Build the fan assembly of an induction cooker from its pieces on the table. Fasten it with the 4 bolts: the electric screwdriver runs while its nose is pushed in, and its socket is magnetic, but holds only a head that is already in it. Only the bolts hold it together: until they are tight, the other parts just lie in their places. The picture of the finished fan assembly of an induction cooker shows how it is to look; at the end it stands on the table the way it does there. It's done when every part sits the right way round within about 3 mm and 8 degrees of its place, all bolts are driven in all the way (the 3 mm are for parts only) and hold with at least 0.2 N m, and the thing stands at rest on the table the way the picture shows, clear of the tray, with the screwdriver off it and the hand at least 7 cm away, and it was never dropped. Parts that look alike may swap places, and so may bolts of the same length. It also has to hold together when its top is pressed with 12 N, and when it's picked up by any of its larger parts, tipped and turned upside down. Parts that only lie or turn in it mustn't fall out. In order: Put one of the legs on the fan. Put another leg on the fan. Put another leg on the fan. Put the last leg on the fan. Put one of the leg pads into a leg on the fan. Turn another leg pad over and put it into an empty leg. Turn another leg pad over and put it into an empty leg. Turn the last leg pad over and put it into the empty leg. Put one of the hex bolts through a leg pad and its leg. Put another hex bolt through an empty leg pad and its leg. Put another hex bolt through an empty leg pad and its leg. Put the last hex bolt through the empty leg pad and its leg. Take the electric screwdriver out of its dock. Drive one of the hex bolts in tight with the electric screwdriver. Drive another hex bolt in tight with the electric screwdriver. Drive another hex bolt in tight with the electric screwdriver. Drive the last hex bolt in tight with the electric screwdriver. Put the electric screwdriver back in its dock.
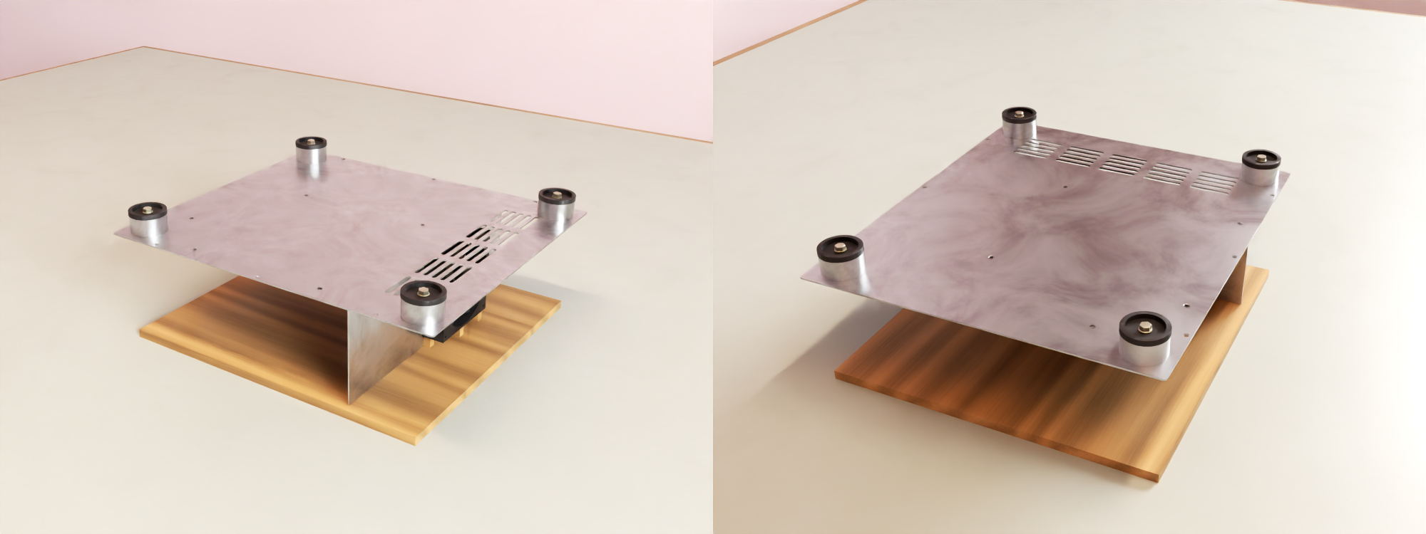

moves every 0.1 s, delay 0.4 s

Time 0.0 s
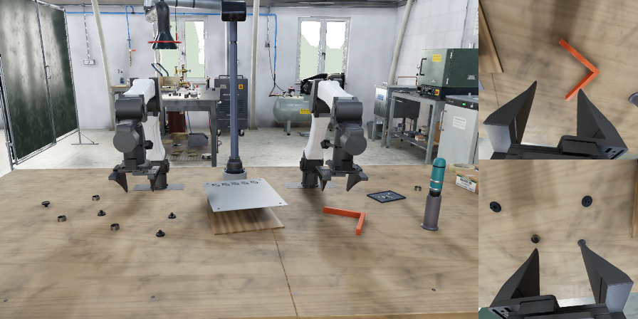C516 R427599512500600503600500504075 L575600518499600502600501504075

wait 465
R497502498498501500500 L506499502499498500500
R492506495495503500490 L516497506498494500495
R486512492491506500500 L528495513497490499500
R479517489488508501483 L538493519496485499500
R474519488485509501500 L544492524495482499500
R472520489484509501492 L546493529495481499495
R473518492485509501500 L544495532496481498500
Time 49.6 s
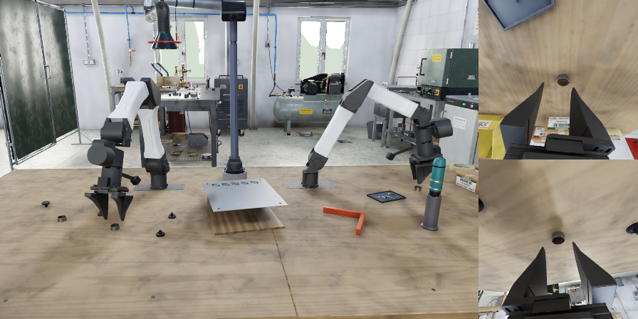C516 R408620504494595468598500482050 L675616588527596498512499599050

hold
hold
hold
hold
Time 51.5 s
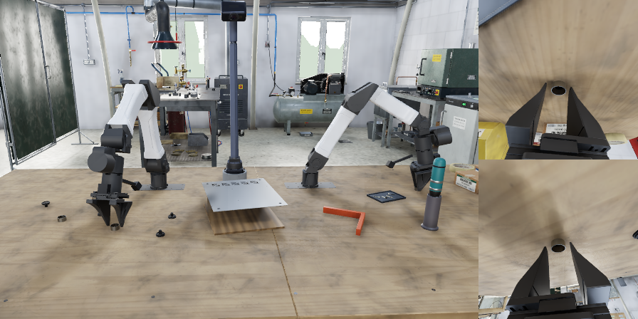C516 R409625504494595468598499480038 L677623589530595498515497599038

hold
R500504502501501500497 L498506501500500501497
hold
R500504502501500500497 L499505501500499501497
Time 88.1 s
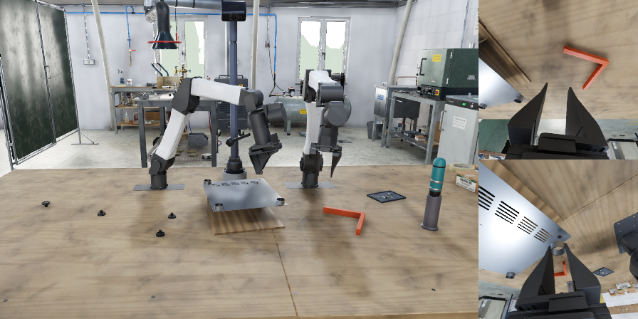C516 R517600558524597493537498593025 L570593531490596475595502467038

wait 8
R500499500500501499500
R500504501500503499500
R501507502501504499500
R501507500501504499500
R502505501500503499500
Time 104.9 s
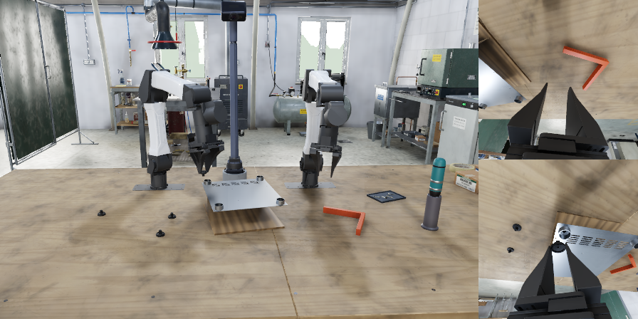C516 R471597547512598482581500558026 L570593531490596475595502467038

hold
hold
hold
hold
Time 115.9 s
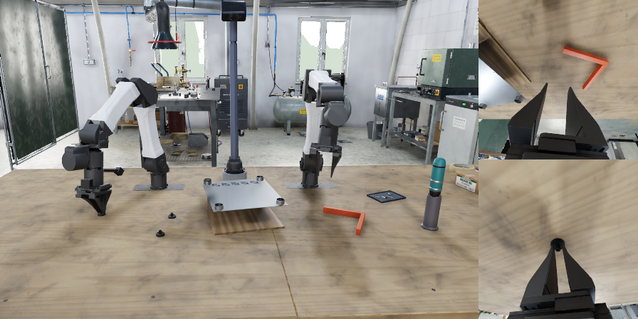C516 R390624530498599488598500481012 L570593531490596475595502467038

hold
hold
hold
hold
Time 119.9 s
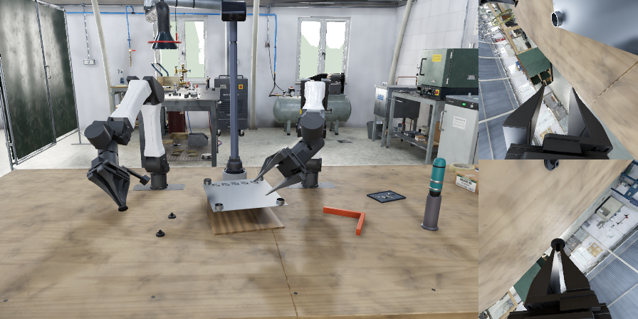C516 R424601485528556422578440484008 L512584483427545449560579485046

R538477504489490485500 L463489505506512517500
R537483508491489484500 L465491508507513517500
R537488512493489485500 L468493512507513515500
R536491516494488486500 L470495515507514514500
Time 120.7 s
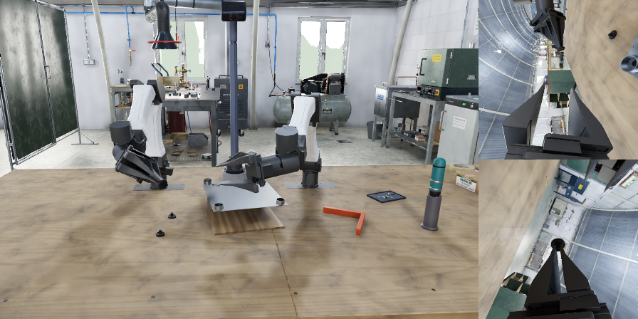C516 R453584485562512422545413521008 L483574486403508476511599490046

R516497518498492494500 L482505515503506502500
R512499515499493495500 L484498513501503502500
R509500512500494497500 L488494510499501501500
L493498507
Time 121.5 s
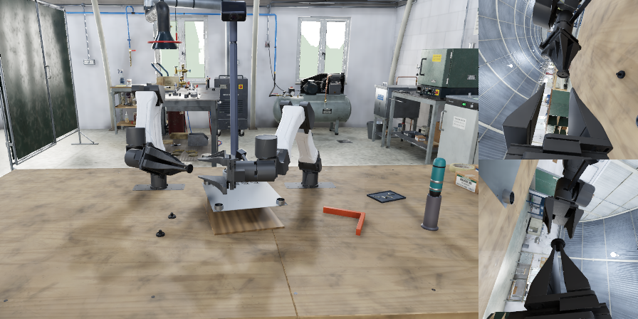C516 R466578496578494437522410536008 L472574496400499494499600497046

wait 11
L498495502499500500497
L494500502500501500500
L489505502501502500497
L487504502501502500500
L487504502501502500497
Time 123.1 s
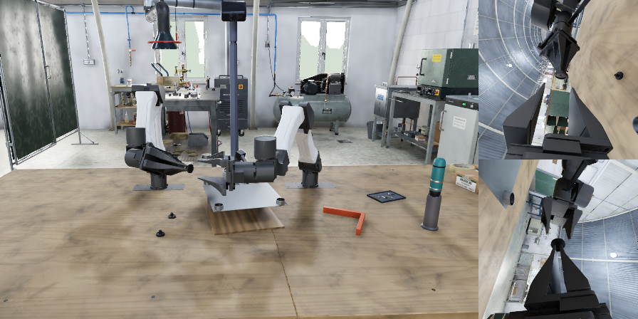C516 R466578496578494437522410536008 L471574496400499494499600498043

L489505502501502500500
L491507502502502500497
L493506501
L495504501501501500500
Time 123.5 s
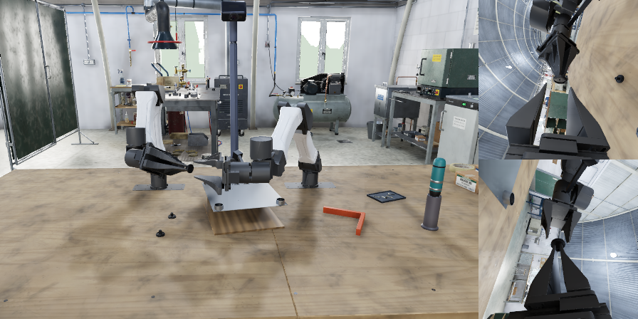C516 R466578496578494437522410536008 L468574498400498497498600498037

hold
hold
hold
hold
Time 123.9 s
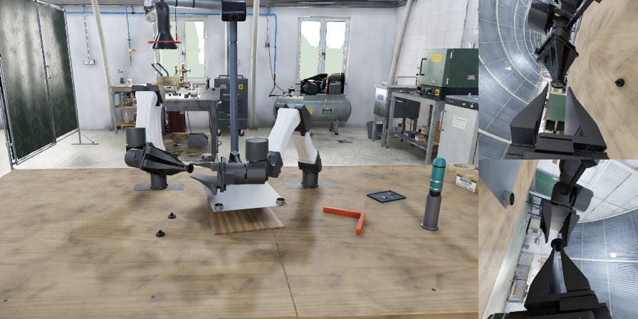C516 R466578496578494437522410536008 L466575499400498498498600499034

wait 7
L497502500500501500497
L497502500500501500497
L497502500500500500497
hold
L497503500500501500497
hold
L497503501500500500497
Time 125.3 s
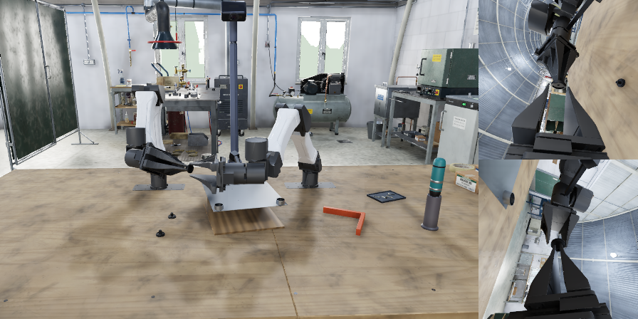C516 R466579496578494437522410536008 L466575498400498499498600498029

hold
R502502502 L498504501501500499497
L498504501501500499497
L497504501501500500497
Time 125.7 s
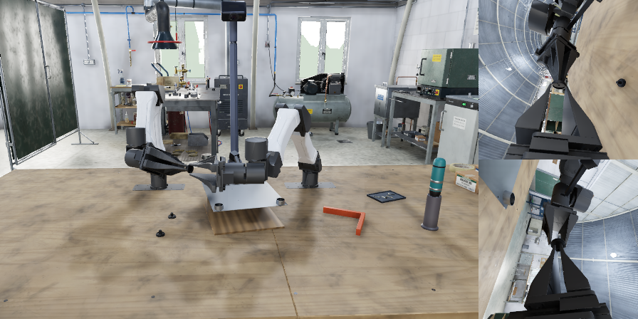C516 R466579496578494437522409536008 L466575498400498499498600498026

L497504501501500500497
L498503501500500500497
L498503501500500499497
L497504501500500499497
L497504501501500499497
L498503501500500500497
L498503501500500500497
hold
hold
L498503501500500500508
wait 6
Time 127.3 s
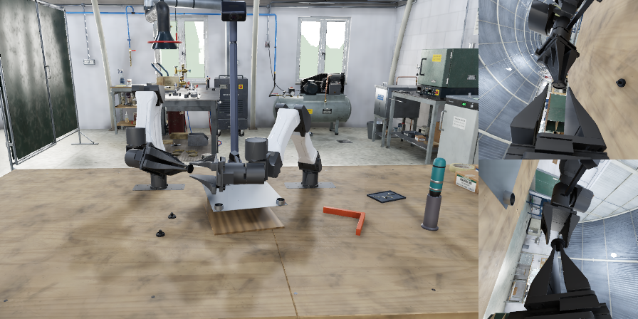C516 R466579496578494437522409536008 L466575498400498499498600498034

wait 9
L499502502500500501500
L501501503500500502500
L501501504500500502500
hold
hold
hold
L500499501
hold
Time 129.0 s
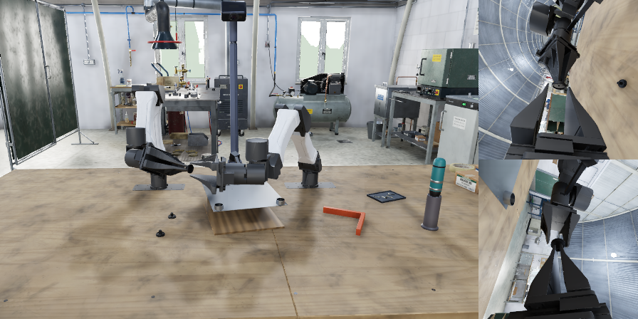C516 R466579496578494437522409536008 L466575499400496499496600498034

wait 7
L499499501500500500497
L499499501500500500497
L500499501500500500497
hold
L499499501500500500497
hold
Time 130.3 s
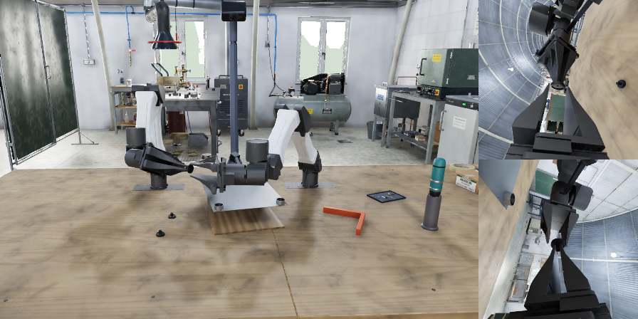C516 R466579496578494437522409536008 L466575499400496499496600498031

L499499501500500500497
hold
L500499501500500500497
L500499501500500500497
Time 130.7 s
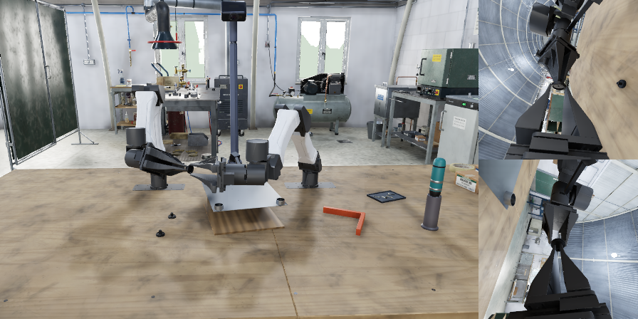C516 R466579496578494437522409536008 L466575499400496499496600498026

L499499501500500500497
L499500501500500500497
L499499501500500500497
L500499501500500500497
L500499501500500500497
L499500501500500500497
L499500501500500500497
L499499501500500500497
L500499501500500500497
hold
L499500501500500500497
L499500501500500500497
L500499501500500500497
L500499501500500500497
hold
hold
L499499501500500500497
hold
R502501502500499499518
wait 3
R500502503 L500500500
R494501505500500501500 L504501495
R489501508499501502500 L506503489498498499500
R489504506500504504500 L501504482496495497500
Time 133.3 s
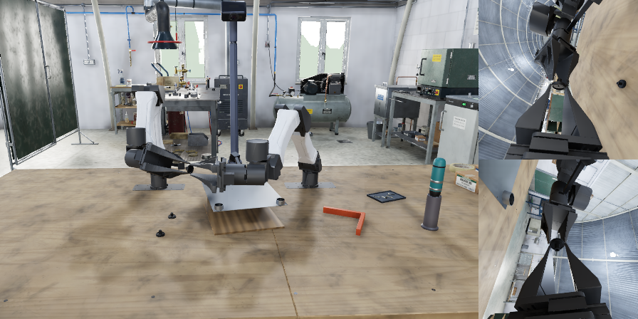C516 R466578496578493437522409536026 L466575499400496498496600498026

R493508501501507507505 L493506478494492494497
R499512495502508512500 L487509476493489491497
R502516493502509515500 L485512476491487489497
R505519495502508517500 L483515481491489487497
R504519498502506518500 L484516485491491485497
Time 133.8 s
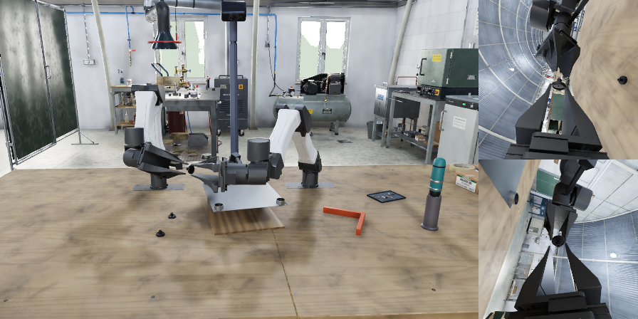C516 R463580498576496435526410535026 L467575495400498495498600493026

R501518501502505519500 L487517489491492484497
R499517504502504520500 L491516491491493484497
R498517507502503520500 L495517493491494483500
R497517510503501519500 L498515494491495482500
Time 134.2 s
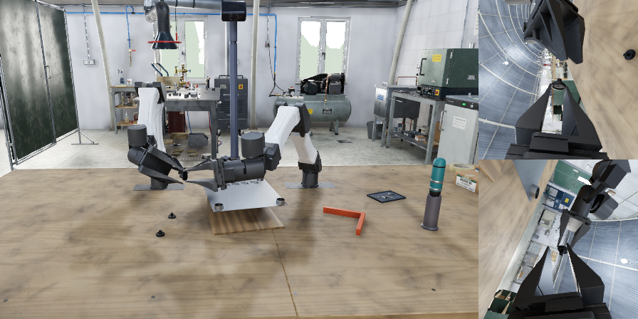C516 R463587496568511428544415529031 L463577488402509481512598483026

R495517512503500519500 L501515497491497481500
R493516514503499520500 L503515499492498481500
R492515515503498520500 L505515501492499481500
R491512516503497519500 L507515503493500481500
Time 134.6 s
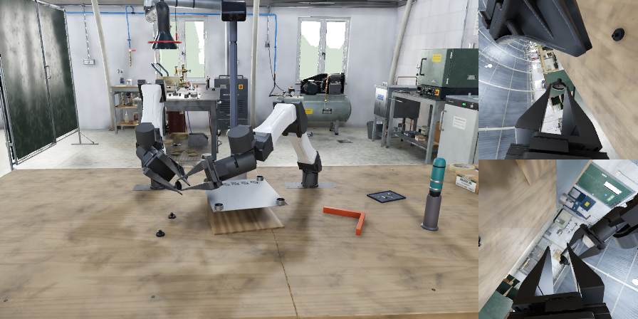C516 R463597499557534426569430521031 L460583484410528468537589473026

R490511518503497519500 L510515504493502481500
R489509519503496519500 L512514505493502481500
R488508519503495519500 L514513507494503481500
R487506519503495518500 L515511508495504480500
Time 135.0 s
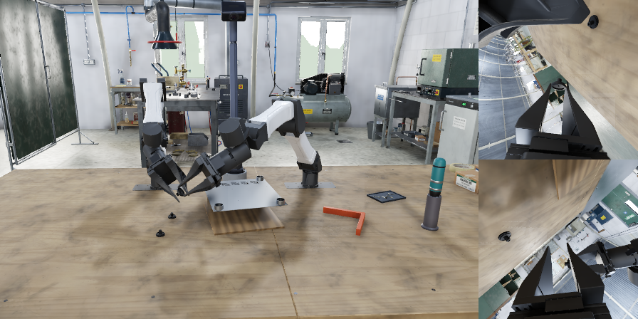C516 R460604504549550429583447519031 L461586484418543462556575465026

R486505519504494518500 L516507509494505481500
R486504519504494517500 L516505509494505481500
R487502517503494516500 L519505511495506481500
R489502516502494514500 L519499511495507481500
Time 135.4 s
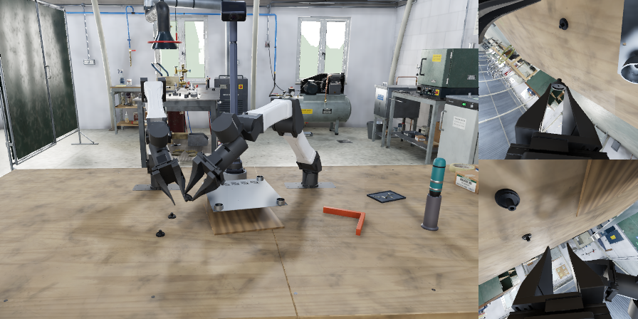C516 R455611513536567435593471521031 L467592487432561459573553457026

R491506513503495511500 L520499510495507482500
R493512510503496507500 L519497510495507483500
R495516508502498504500 L518495511496506485500
R497518506 L516488510496506488500
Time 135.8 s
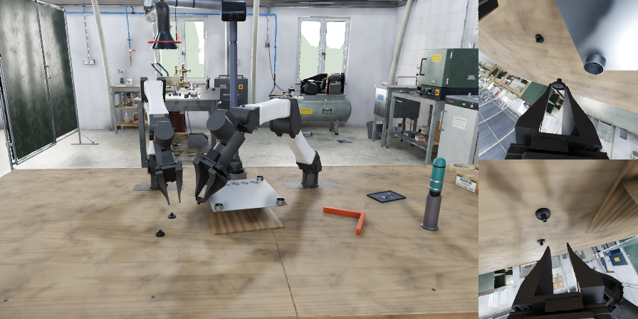C516 R450614520525577442596488527031 L474594490445573459580532450026

R498514505 L511493507496505492500
R499508503 L506500504497503496500
L503504503
L501503502
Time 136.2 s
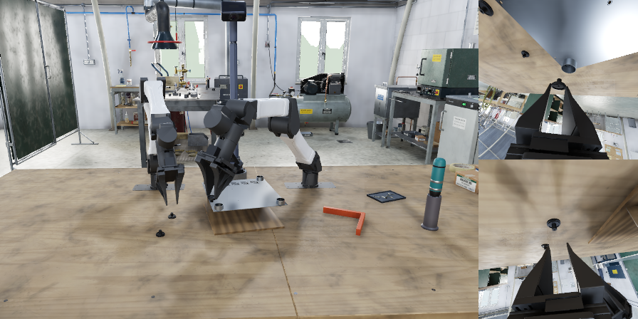C516 R448617524520581445595497531031 L482594494460582459580509441026

hold
hold
L499494500
hold
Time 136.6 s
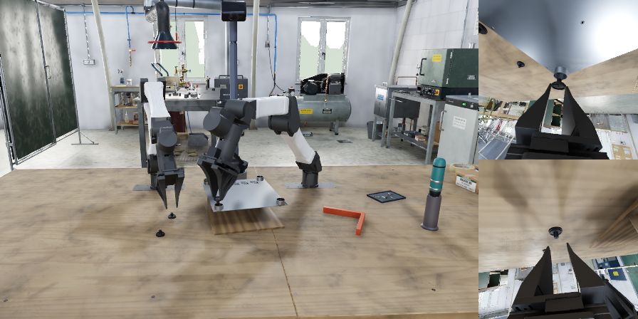C516 R447619524520581446595497531031 L485597495464584460578504438026

hold
hold
hold
hold
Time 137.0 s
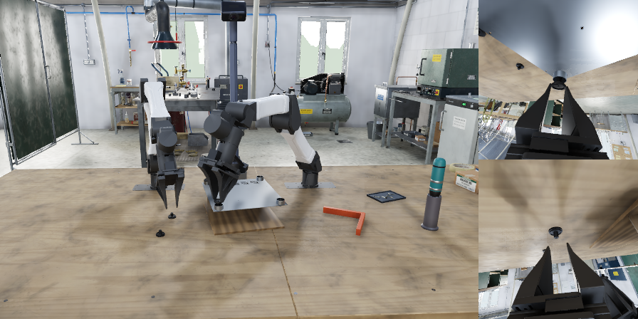C516 R447619524520581446595497531031 L485598496464584460578504438026

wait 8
R499505501
R499510501500499501500
R499514501500498501497
R500515501
R500513501501499501497
R499510500
R500507501500499501497
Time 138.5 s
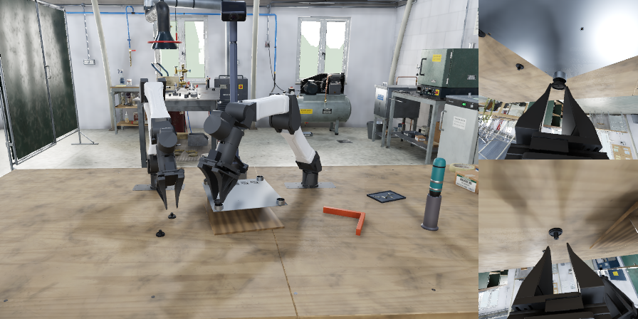C516 R447621524520581446595498531031 L485598496464584460578504438026

R500505501
R499504501501500501497
hold
R499503501501500500497
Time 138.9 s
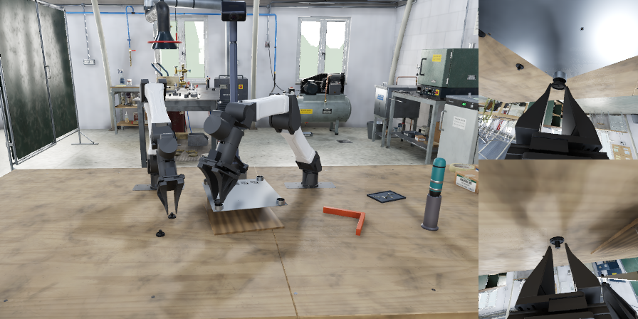C516 R447625524520582446595498532022 L485598496464584460578504438026

hold
R500504502501500501497
hold
R499503502501500501497
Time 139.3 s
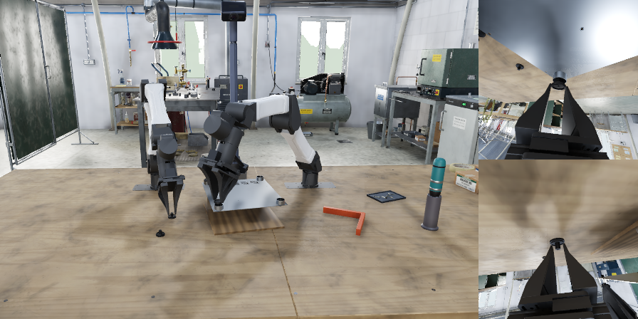C516 R447625524520581446595498532016 L485598496464584460578504438026

hold
R499504502501500500497
hold
hold
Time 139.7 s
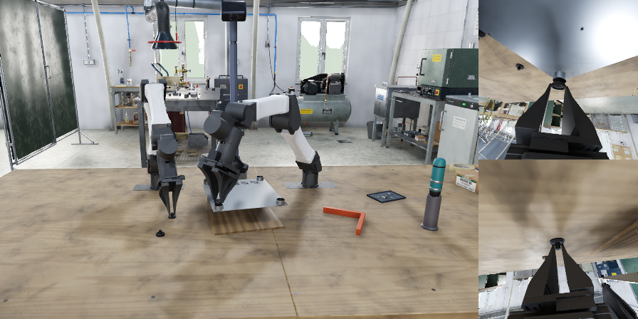C516 R447625524520581445595498532010 L485598496464584460578504438026

hold
hold
hold
hold
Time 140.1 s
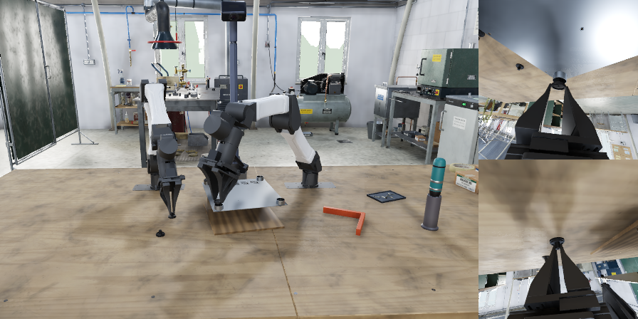C516 R447625524520581445595498532008 L485598496464584460578504438026

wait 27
L500496501499501500500
L501500501500501499500
L501502501
L499502500
L499503500
L500504500
hold
L500504500
L500504500
L501506501501500499500
L501508501
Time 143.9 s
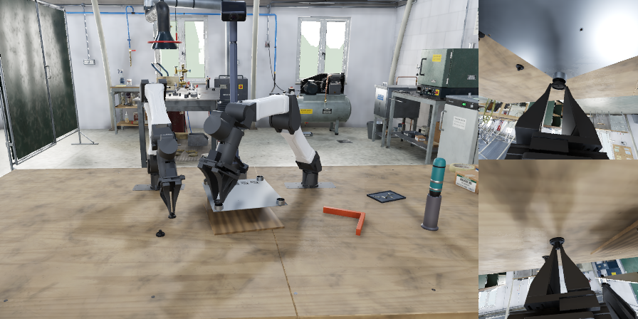C516 R447625524520581445595498532008 L485599496464584460578503438026

L500509502
L501508502501503497500
L504505502500505495500
L503504503501503496500
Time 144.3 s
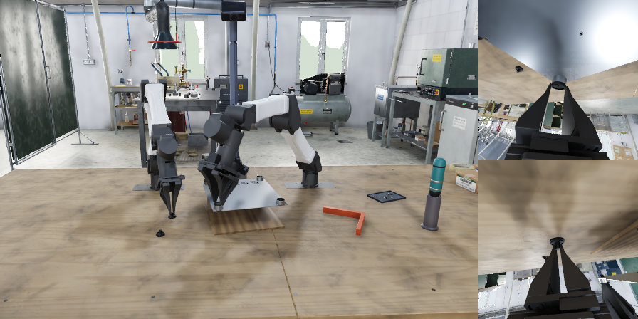C516 R447625524520581445595498532008 L485600496465585460578504438026

L501504503503497499500
L499505504504494501500
L497507503504493503500
L498508500502496501500
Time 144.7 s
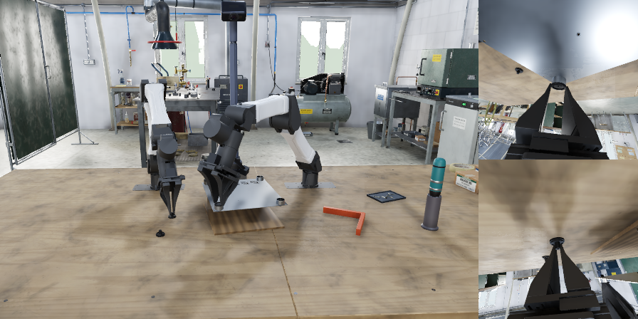C516 R447625524520581445595498532008 L486601496465585461576501435026

L499508500500502498500
L502505499499504498500
L501500499499503499500
L499498501
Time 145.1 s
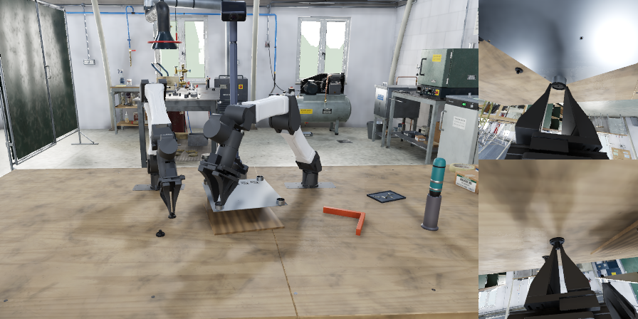C516 R447625524520581445595498532008 L485601496466585461580505440026

L500498500500501500497
L500498500499501500497
L498499500499501500497
L500499499500500500497
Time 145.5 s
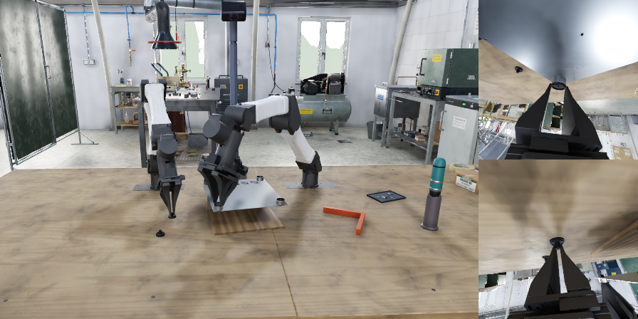C516 R447625524520581445595498532008 L485601496465585461578503438026

L500498500500500500497
L498498500499501500497
L499499499499500500497
L499499499499500500497
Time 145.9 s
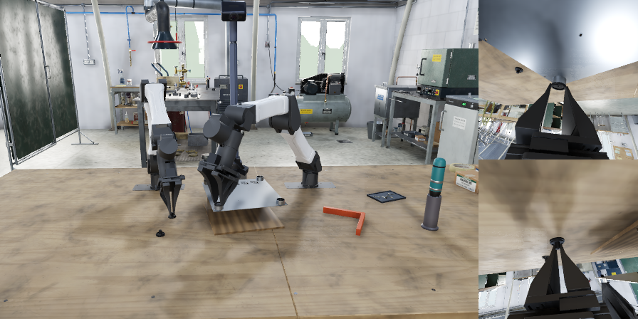C516 R447625524520581445595498532008 L486601496465585461578503438026

L499499499500500500497
L499500499500500501497
hold
L498500500
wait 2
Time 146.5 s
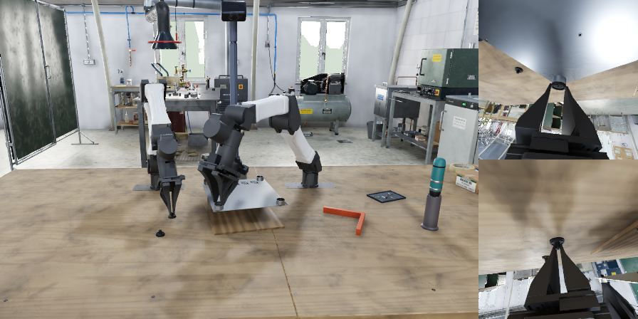C516 R447625524520581445595498532008 L486600496465585461578503438026

L499500501500500500497
L499500501500500500497
L500500500
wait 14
L500501501
L501504501
L502505501500501499500
L503505503499504497500
L504505504
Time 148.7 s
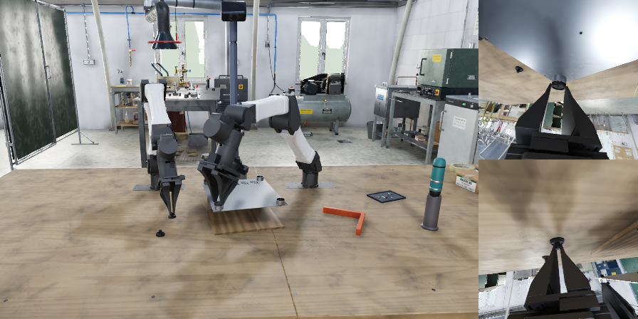C516 R447625524520581445595498532008 L485600496465585460578503438026

L505505505502499499500
L503506506504495501500
L499509505505493502500
L498510503
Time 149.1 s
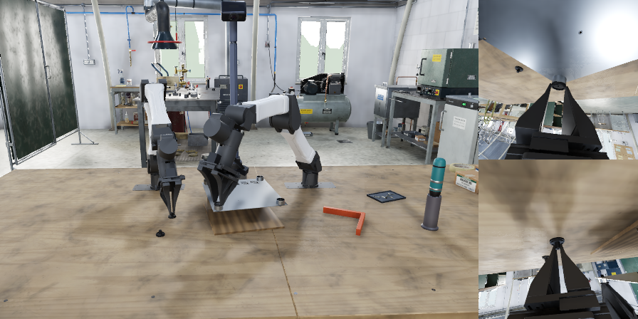C516 R447625524520581445595498532008 L485600495464584459576501436026

L500510501502501498500
L503507499500504496500
L502501502499503498500
L503498501
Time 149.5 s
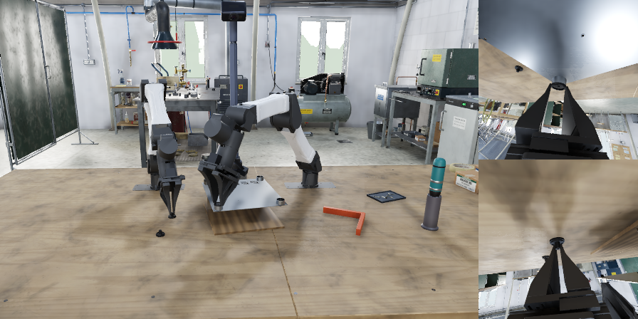C516 R447625524520581445595498532008 L485601496464584459580505440026

L502497502
hold
hold
L501497502500501500497
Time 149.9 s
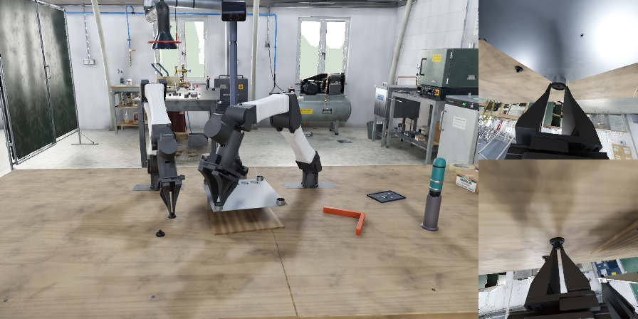C516 R447625524520581445595498532008 L485601496464584459578503438026

L501497502500501500497
L501498502500500500497
L501498502500500499497
L501498502500500500497
L502497501500500500497
L501498502500501500497
hold
L500498502500500500497
hold
L502497501
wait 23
L501497502500500500516
hold
hold
hold
